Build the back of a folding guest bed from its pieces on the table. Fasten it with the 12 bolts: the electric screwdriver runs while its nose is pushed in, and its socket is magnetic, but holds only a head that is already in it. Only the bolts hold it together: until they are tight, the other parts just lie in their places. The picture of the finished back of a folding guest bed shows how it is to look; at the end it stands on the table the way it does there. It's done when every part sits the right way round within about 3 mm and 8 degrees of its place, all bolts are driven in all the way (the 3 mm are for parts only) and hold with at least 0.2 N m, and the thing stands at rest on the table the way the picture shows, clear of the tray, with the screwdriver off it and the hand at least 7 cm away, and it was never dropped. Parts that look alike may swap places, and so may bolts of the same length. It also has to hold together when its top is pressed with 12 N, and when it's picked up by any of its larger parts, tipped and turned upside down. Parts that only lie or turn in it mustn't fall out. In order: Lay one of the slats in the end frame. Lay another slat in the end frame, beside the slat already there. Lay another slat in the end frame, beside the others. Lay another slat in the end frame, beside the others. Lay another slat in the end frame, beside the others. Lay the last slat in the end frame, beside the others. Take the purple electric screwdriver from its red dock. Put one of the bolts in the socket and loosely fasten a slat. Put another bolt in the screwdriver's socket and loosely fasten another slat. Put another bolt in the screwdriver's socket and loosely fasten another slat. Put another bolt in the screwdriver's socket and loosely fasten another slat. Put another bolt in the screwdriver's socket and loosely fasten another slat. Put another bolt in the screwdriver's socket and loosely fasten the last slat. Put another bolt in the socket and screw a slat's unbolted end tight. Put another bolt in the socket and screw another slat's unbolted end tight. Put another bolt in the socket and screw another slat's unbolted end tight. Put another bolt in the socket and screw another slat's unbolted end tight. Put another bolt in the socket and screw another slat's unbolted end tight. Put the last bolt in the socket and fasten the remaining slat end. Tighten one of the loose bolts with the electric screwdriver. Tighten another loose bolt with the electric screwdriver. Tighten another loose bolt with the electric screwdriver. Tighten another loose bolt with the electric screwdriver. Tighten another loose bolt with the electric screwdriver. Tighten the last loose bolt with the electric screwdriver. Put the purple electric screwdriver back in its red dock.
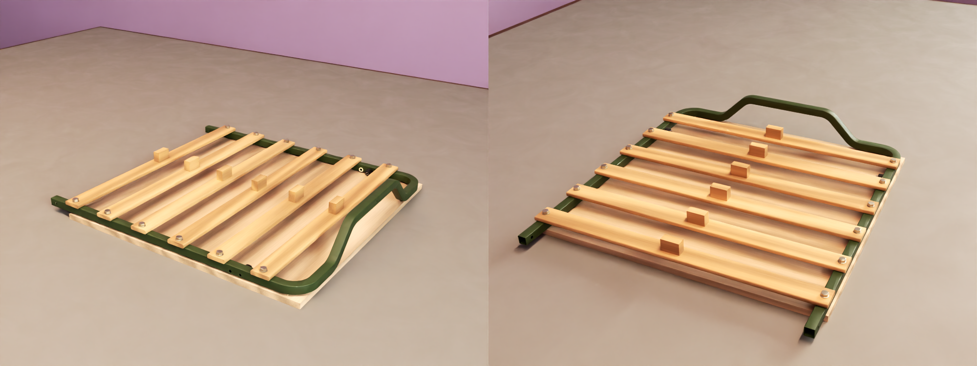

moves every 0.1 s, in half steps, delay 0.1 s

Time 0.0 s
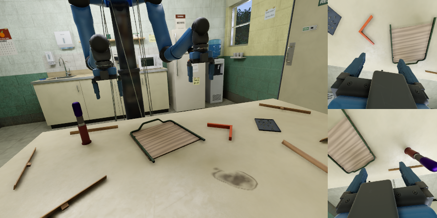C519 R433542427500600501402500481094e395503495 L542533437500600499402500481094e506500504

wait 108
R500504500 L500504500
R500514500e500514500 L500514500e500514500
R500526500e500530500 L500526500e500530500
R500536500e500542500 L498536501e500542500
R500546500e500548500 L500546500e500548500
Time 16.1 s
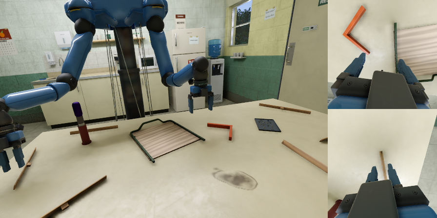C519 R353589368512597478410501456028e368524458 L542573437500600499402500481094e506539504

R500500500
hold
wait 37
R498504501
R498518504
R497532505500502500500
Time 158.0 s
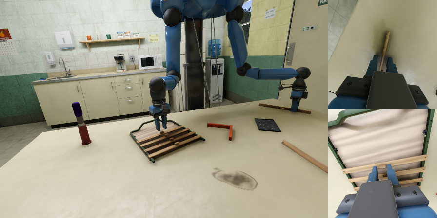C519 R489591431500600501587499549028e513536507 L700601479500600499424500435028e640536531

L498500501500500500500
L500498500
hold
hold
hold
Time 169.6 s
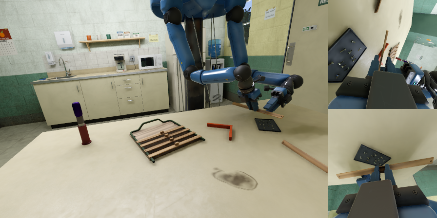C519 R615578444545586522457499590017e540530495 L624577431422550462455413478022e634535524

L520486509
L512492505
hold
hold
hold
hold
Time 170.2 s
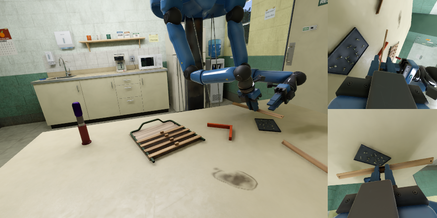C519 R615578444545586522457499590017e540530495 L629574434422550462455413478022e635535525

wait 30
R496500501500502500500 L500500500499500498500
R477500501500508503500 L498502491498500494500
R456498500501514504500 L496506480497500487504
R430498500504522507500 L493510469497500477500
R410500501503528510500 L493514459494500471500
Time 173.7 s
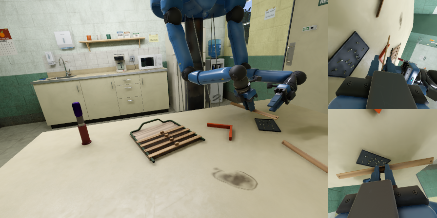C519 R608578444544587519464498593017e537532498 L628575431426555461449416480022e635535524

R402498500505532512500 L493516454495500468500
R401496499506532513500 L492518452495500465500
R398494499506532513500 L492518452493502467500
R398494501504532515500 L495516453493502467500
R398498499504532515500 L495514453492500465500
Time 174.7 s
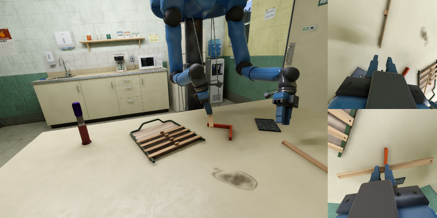C519 R552578442530595503527489596017e520538517 L625584404471585455408462487026e630531510

R396514500504534515500 L496512451493500467505
R393516500506532513500 L496512451493502467500
R393518500506532513500 L496510457495502468497
R395518498504532515500 L495508463496500473500
R398518499504532515500 L498506473496500480500
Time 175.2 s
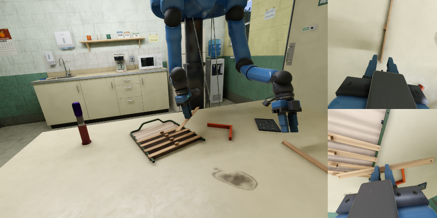C519 R524582442518598499556490582017e518538521 L624587391497587451401491490031e625526500

R399520500503532513500 L499502483497500487500
R398522501503532513500 L501500492498500494500
R398524501504532515500
R405522501506530513500
R416516502505526512500
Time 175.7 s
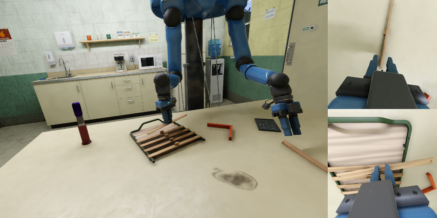C519 R496588442507600499579495561017e516538519 L624588387504586449401499490028e623524496

R436510498502520509500
R457508499501514507500
R477504501
hold
hold
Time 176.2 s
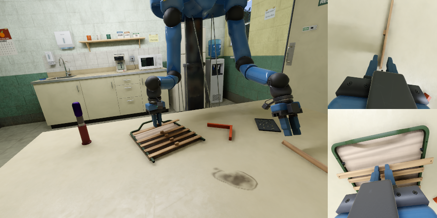C519 R483591442501600500587499549017e514538515 L624588387504586449401499490028e623524496

hold
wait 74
R500500500 L498502501
R498512501500502500500 L496512501
R497526503 L493524501
R497530503499502498500 L492534499499502498500
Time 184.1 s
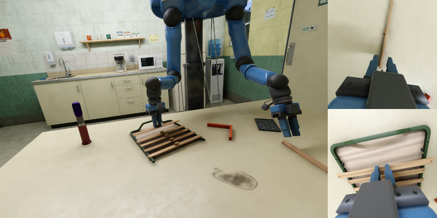C519 R483593442501600500587499549017e514538515 L623590387504586449401499490028e623524496

R498524501 L494540499
R500514500500500500500 L498534501
L501526502
L501516502
hold
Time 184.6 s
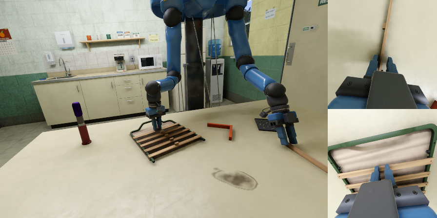C519 R483597442501600500588499548017e514538515 L622599387505586449400500491028e622522493

hold
L500498500500500500472
hold
L500500500
hold
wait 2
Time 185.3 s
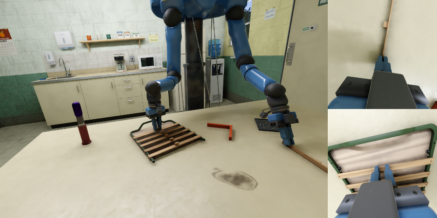C519 R483597442501600500588499548017e514538515 L623599387505586449400500491003e622522493

hold
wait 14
R500502500500500500515 L500488500
R500502500500500500511 L501466502
R502490499 L498456507499504493500
R504468499502498499500 L489460512496512480500
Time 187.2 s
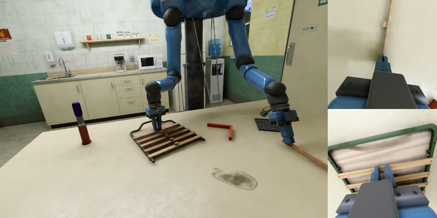C519 R483597442501600500588499548017e514538515 L623595388504586449400500491003e622523494

R512460495500488497500 L483468517493516472500
R522470489499476498500 L482474520490518469500
R531482485499466498500 L482480522490518469500
R536488484500462497500 L481480521490518469500
R536488484500464497500 L481480521492518468500
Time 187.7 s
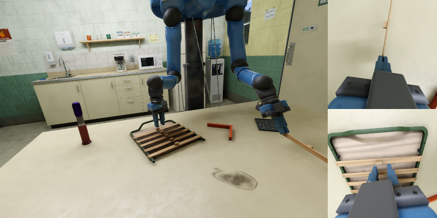C519 R488590440502600500578498562028e514538514 L618587392517580442403524504003e619529504

R534488482499464496500 L481478521492518468500
R533488480499462496504 L480478519490518469500
R534488482499462496500 L480478519490520469500
R534488482499464496500 L481478521492520468500
R534488482497464497500 L481478521492518468500
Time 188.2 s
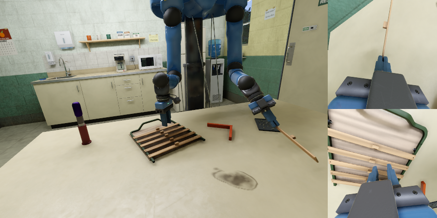C519 R497587435505600501551496586028e515537511 L613581398528568432417553518003e616533514

R534488482497462497505 L478478521490518469500
R534488482499462496500 L478478521490518469500
R533486483499464496497 L480478519490518469500
R532486482497464497500 L478478518490518469500
R532486482497464497500 L478478518490518469500
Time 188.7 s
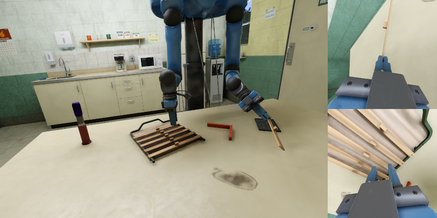C519 R507583430508600502518497598033e515536507 L607575403534553422441576525003e616535523

R531488485497464497500 L478476521492518468500
R531488485497462497500 L477478522492520468500
R534488485499462496500 L478478521490520469500
R536486484499464496500 L479480522490518469500
R533488483497464497500 L474478522490518469500
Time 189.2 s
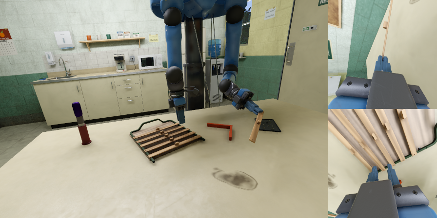C519 R516580425511599503482499598030e516535502 L600569409532536412471592527003e617537531

R531488485497464497500 L474476522490518469500
R531486485496464495500 L474476522490518469500
R534486485496462495504 L475480520490518469500
R536488484497462497500 L478480518493518472500
R536488481499464496500 L481484515494514477500
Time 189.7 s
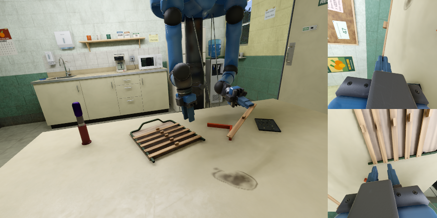C519 R525576421513599505449502586030e518534497 L593563415525519405504598521003e620538538

R534488482498464494500 L486488511494510484500
R533488483496462495500 L492494506497506490500
R533488483496464495500
R533488483496464495500
R533488483496464495500
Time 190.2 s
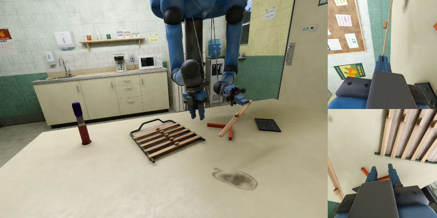C519 R535573416515599507422507563034e520532491 L590560417519513403520597517003e621538541

R533488483496464495503
R534488485496462495500
R533488483496462495500
R534488482496464495500
R534486482498464494503
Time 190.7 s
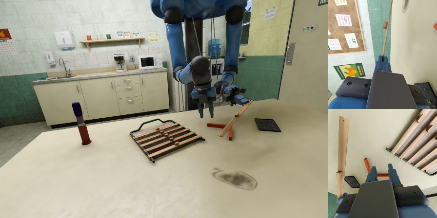C519 R544570412516598510406513531034e524529485 L590560417519513403520597517003e621538540

R536486484498464494495
R534486482495464494500
R533488483495464494500
R533486483496464495506
R532486482496464495500
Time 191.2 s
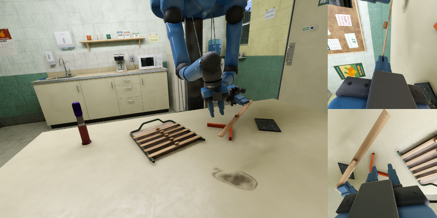C519 R554567407518598512402519496032e527524478 L590560417519513403520597517003e621538540

R530486483495464494500
R531488485496464493500
R531490485496464493500
R533490483495464494500
R531488485495464494500
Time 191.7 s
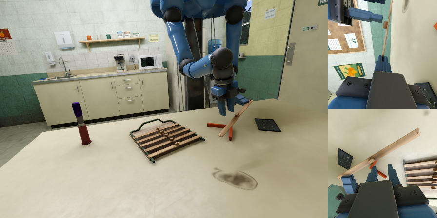C519 R563564403519597516411524462032e532519471 L590560417519513403520597517003e621538540

R530488486496468495500
R524490488496474495500
R518492490497480497500
R510494497500488497500
R504496499
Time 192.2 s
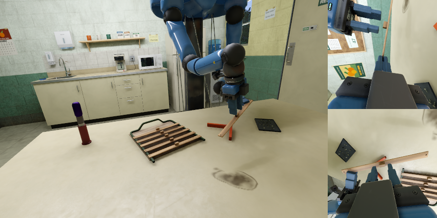C519 R570561399519597518426526438032e536514465 L590560417519513403520597517003e621538540

hold
hold
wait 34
R500502500
R501512502498500501500
R501522502
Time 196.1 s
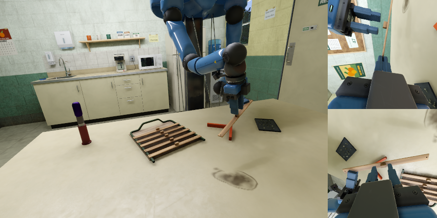C519 R571561399519596518427527437032e536513465 L590560417519513403520597517003e621538540

R503526503498500501500
R504520502
R503510503
R501502502
hold
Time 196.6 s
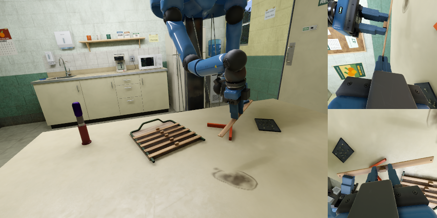C519 R571566400518597517427525437032e536514466 L590560417519513403520597517003e621538540

R500498500500500500468
hold
hold
R500500500
hold
hold
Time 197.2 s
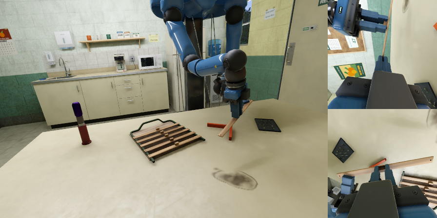C519 R571566400518597517427525437017e536514466 L590560417519513403520597517003e621538541

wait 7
L500498500500500500519
hold
hold
hold
hold
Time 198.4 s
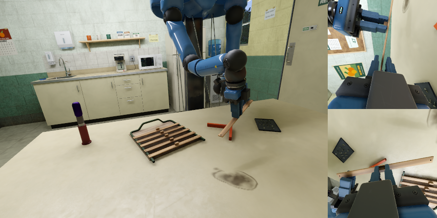C519 R571566400518597517427525437017e536514466 L590560417520513403520597517022e621538540

hold
L498500504
L497498515
L496494527
L494494536
L492494540
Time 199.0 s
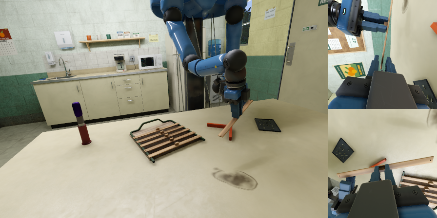C519 R571566400518597517427525437017e536514466 L589559421519513403520597517022e622538542

L493496532
L497498521
hold
hold
L500500500
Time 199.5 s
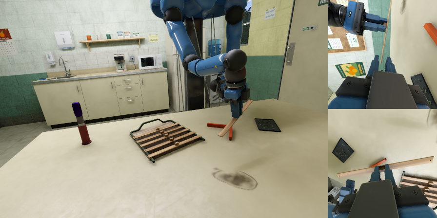C519 R571566400518597517427525437017e536514466 L588559427519513403519597517022e625538546

hold
hold
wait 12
R493502501
R474506500497502500500
R453512500496502501500
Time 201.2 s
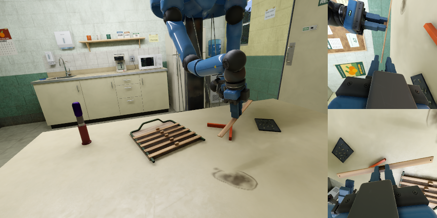C519 R570567400518597517427525437017e536515466 L588559427520513403519597517022e625538546

R430518503496504501500
R414518506495504504500
R408518511495504504500
R407516517495506504500
R408516521495506504500
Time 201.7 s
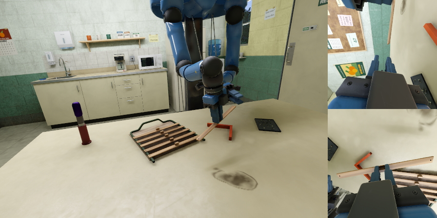C519 R549571401517598512424521439017e527521472 L588559427519513403520597517022e625538546

R408516524494504505500
R408516529494504505500
R407514535497506505500
R408514539497506505500
R411516543497504505500
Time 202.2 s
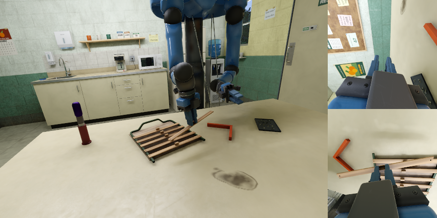C519 R523575408514599506420515442017e518528483 L588559427519513403520597517022e625538546

R417520550498504507500
R423522558498506507500
R426524561498506507500
R428526564498504507500
R431528567498504507500
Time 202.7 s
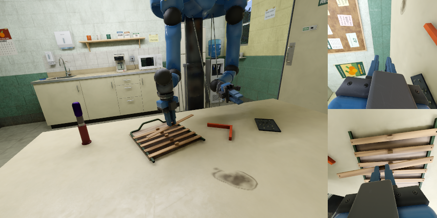C519 R501581423509600502417509445017e512534497 L588559427519513403520597517022e625538546

R432528572498506507500
R437526575499506508500
R445524574499504508500
R453522572501504507500
R463516565502504506500
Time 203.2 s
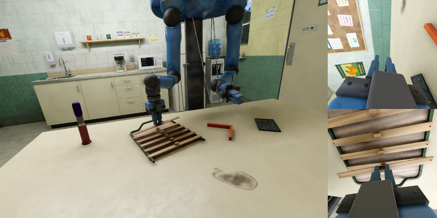C519 R483589443503600500414503449017e513537514 L588559427519513403520597517022e625538546

R474510547501504504500
R484504531
hold
R498500501501500502500
hold
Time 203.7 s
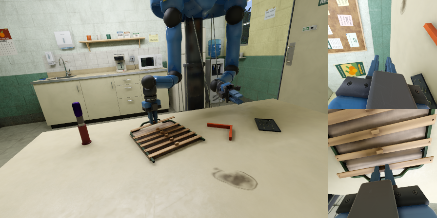C519 R478591452501600501413501451017e516538521 L588559427520513403520597517022e625538546

hold
hold
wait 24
R500502500
R500516500498502501500
R500526500
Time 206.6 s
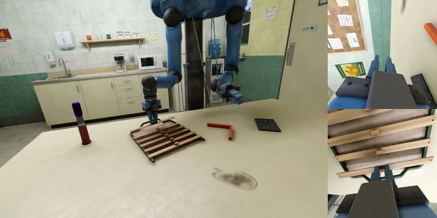C519 R478591452500600501413501451017e516538521 L588559427520513403520597517022e625538546

R498526501
R498520501498500501500
R498510501
hold
hold
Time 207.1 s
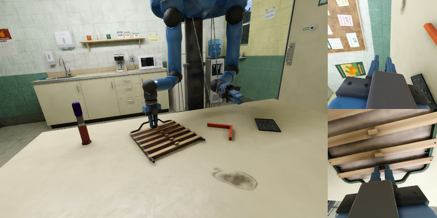C519 R478597452499600500412499452017e516538522 L588559427520513403520597517022e625538546

hold
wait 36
R500502500501500502515
R500502500501500502511
R500502500500500500500
hold
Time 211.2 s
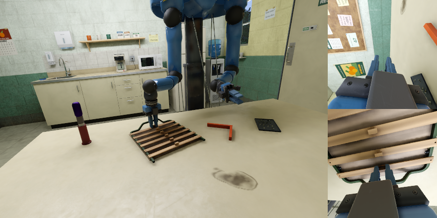C519 R478597452499600501412499452026e516538522 L588559427520513403519597517022e625538546

R500496500
R499480498
R492460496500500500506
R465448492500502500500
R437446490500504500511
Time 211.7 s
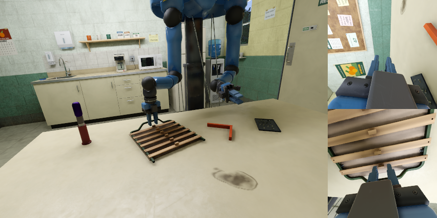C519 R476591451499600500412499452028e516538521 L588559427520513403519597517022e625538546

R420448485498508501500
R416450483497514500506
R415450482497518500500
R413450479497522503505
R411452480497528503500
